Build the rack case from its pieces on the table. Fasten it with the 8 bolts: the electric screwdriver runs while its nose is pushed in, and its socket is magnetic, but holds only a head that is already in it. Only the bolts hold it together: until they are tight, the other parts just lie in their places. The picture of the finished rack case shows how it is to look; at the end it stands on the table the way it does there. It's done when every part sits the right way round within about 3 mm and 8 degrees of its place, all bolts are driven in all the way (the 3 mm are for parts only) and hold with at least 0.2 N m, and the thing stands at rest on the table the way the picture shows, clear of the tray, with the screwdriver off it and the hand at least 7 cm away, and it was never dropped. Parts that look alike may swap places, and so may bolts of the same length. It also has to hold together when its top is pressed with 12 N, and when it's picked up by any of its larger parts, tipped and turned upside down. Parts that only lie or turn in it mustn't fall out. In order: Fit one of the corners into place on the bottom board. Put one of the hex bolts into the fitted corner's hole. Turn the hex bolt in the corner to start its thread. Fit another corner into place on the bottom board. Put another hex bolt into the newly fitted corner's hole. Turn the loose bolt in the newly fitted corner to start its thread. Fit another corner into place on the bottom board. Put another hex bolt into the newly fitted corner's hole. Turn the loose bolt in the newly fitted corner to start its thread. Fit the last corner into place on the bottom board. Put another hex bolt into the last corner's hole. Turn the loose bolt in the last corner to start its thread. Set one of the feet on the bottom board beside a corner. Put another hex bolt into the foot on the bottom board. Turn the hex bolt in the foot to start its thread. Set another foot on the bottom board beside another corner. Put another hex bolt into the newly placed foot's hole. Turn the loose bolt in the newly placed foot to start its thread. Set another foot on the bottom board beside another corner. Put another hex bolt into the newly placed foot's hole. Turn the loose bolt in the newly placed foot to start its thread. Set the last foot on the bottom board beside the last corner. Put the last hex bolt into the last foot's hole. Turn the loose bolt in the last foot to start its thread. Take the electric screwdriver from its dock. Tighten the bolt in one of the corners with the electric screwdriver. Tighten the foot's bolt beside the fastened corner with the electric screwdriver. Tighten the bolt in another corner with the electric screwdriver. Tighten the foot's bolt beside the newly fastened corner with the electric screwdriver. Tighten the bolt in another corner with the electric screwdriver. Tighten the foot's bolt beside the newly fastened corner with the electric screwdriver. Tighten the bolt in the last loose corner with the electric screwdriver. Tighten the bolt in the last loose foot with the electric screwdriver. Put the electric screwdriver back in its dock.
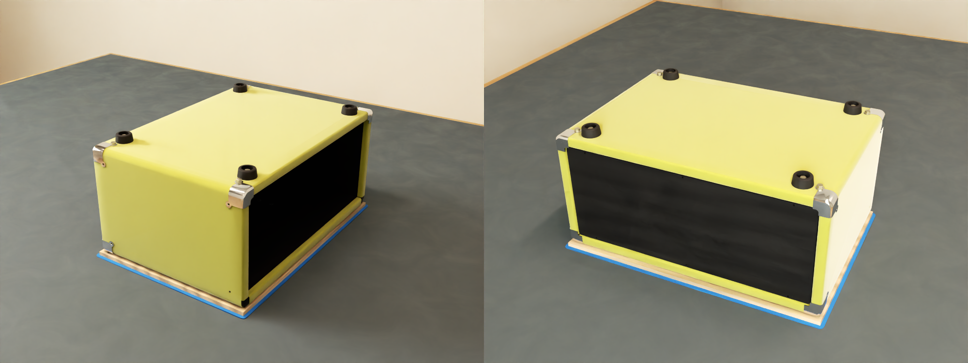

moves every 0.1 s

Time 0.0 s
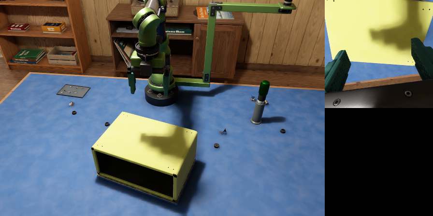C538 R489628431500600500599500487094e495581509

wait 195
R501501501
R504504502
R508507504499500501500
R515512507
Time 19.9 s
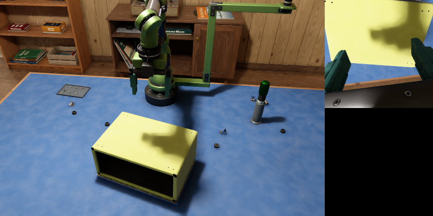C538 R491629432499600500599501487094e496580510

R522518511498500502460
R529525515498500502460
R535529517497500502460
R538531518497500503500
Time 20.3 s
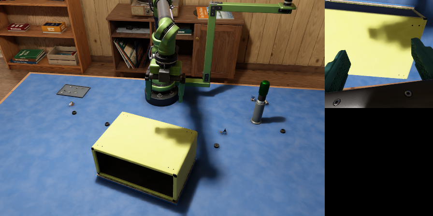C538 R503640438496600497599504487094e498578518

R539532518496500502500
R540532516496500501460
R541533514496500501461
R541532513496500501500
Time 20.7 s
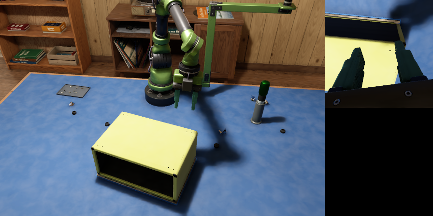C538 R521654445493599491599506487041e501577522

R541532514496500500500
R540532516496500500500
R539532518495500500500
R539531519495500499500
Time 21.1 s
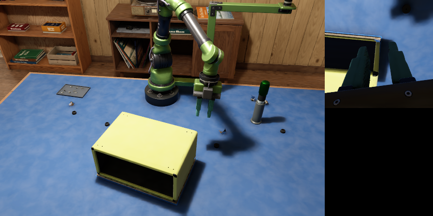C538 R539669451492598484599506487031e505578519

R538532520496500499500
R536532521495500498500
R535531523495499498500
R531528524496500498500
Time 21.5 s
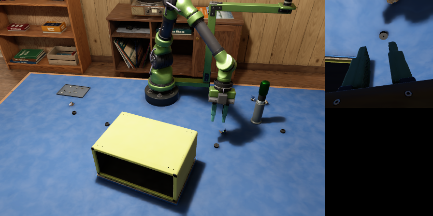C538 R555683460494597477599503488031e512580515

R526525521497500498500
R518521516498500498500
R511516510498500498500
R505511505
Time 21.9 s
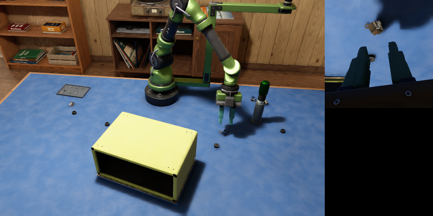C538 R564692467496596473599501488031e519582513

R502506502
hold
R500501500
hold
hold
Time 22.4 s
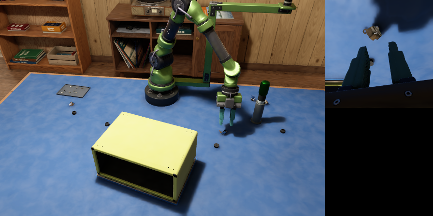C538 R564694468497596473599500488031e520583513

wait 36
R500500500500499500508
R499500502500497499500
R498501504499495498500
R497504506497490496500
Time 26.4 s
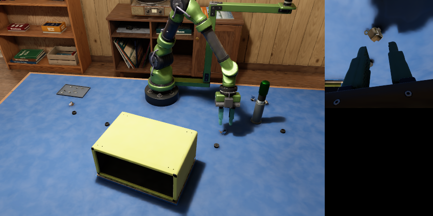C538 R564694469500596471600498494035e519582514

R496505508496486495500
R495507508496486495500
R497508506497489496500
R499507503499494498500
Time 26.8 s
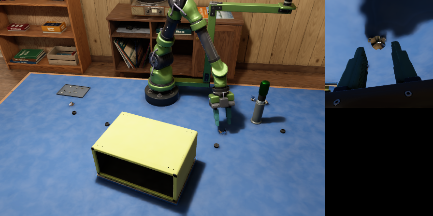C538 R562697472512594468599491513039e517581517

R499504501499498499500
R500502500
R500501500
hold
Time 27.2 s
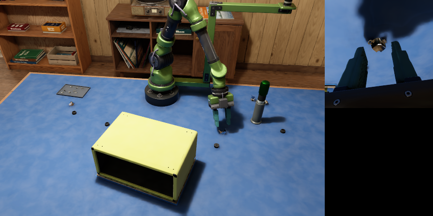C538 R562698472513593467599491514039e517581517

hold
hold
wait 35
R500503499503499500500
R501508497508499500500
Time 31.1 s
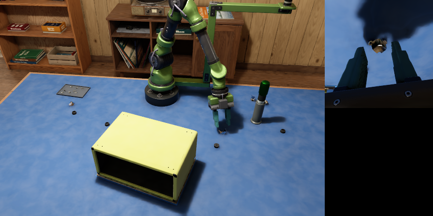C538 R562699472513595470599491514039e517581516

R501511496511499499500
R500511497512498499500
R500510497509498499500
R501509498
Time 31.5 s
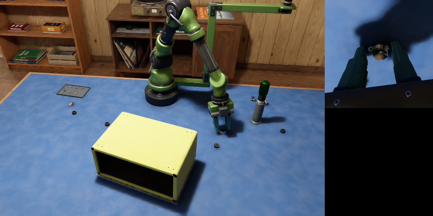C538 R562704470515598485598487514039e514585504

R501507499501500500500
hold
R500501500
R500501500500500500489
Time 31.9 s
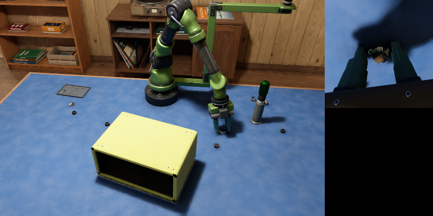C538 R563705470515598485598487514039e515586503

R500500500
hold
hold
hold
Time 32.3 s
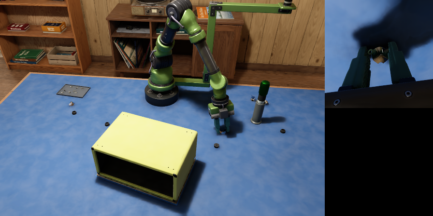C538 R563705470515598485598487514030e515586503

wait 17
R500497500
R499493500
R494487496499499503500
R488480492498496507500
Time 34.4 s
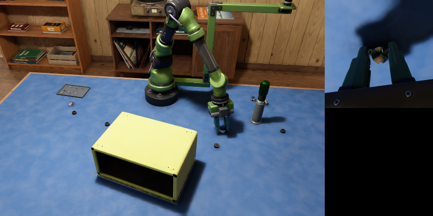C538 R561702469513598485598489515030e513585504

R480475485498493512500
R470472479499491518500
R463470476501489522500
R460468476503488524500
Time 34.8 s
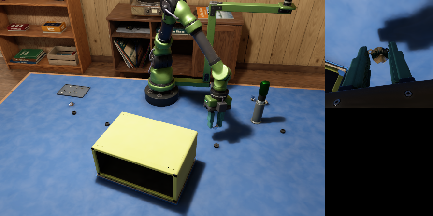C538 R549690462491598484595513528030e509582508

R458467477506488524500
R456467480509489524500
R455468481513489523500
R455469480516489522500
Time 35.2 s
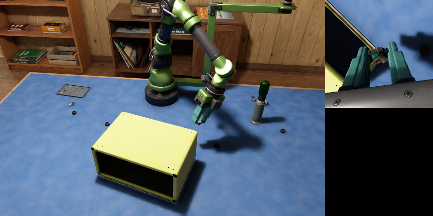C538 R531676453461592493580538547030e509583507

R456470479519490521500
R457471480522492519500
R458476480524493517500
R459482480526494515500
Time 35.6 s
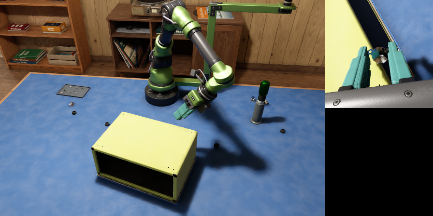C538 R512663445437577514562538569030e510588498

R461489480528495513500
R464495481529496510500
R467500484527498508500
R471504486524499506500
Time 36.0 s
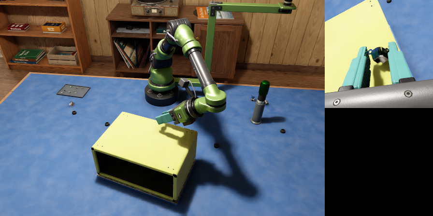C538 R496660437427556539555514583030e515600484

R479508488519500503500
R486511492513500501500
R491512495508500501500
R495510498
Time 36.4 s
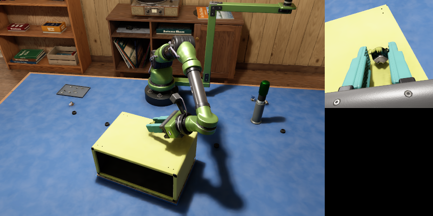C538 R489664434426544550555497583030e517610476

R499506499
R500502500500499500507
hold
hold
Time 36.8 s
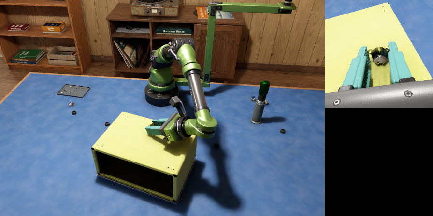C538 R489666434425543550554497584036e517611476

hold
hold
hold
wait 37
R501498499
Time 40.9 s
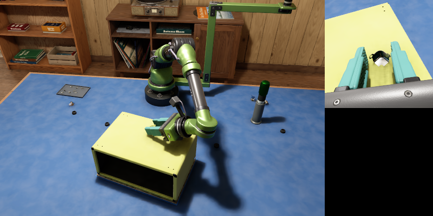C538 R489666434425544550554497584037e517611476

R503494498499500499500
R505489497498501496500
R506486497495501492512
R503485499491502486500
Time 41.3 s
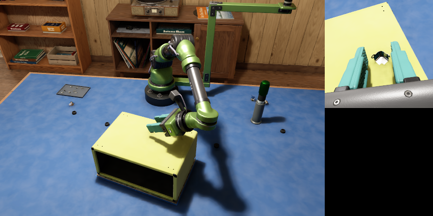C538 R491661432430553548555497583037e517609477

R499485502487503481500
R497489503484503477500
R496494504482503475500
R496497504481503474500
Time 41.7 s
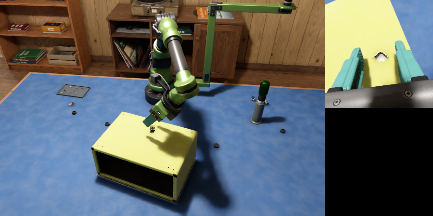C538 R489657434456583533558498582049e503594488

R497499503481503474500
R498500502481503474500
R497500502481504474500
R497500502480504475500
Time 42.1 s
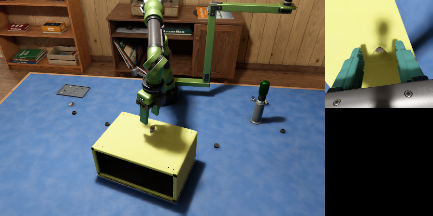C538 R488657435492599507561499579049e492583505

R497499502481503476500
R498498502482502477500
R498498501483502479500
R498500500486503484500
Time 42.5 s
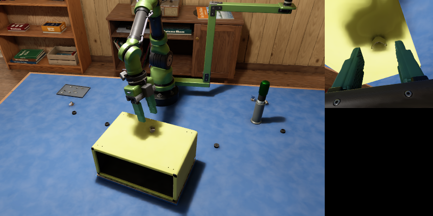C538 R487657436521596483564500577049e489578519

R499502500490502488500
R501504500495501493500
R502505500498500497500
R501503500499500499500
